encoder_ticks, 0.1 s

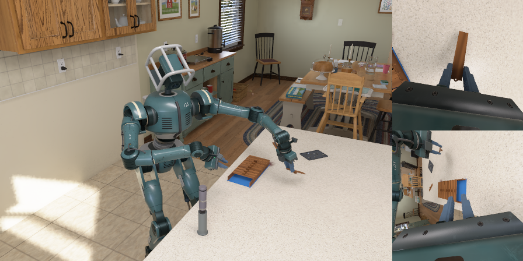R joints 73 26 -76 95 -80 49 27, 462 84 186, 0 80 -60, 53 -51 -68, 18. L joints 77 50 -79 70 -118 90 104, 565 445 103, 8 34 -94, 99 -11 5, 25. Torso joints 344. Base. Camera 1631 -801 985, -79 48 -39, 52 85 0
2879,2345,1179,3134,1137,2609,2351,18,2920,2619,1149,2844,700,3070,3230,25,344,0,0,2048

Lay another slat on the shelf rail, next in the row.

2852,2351,1204,3130,1148,2600,2201,23,2899,2652,1236,2886,873,3083,3232,20,344,0,0,2048
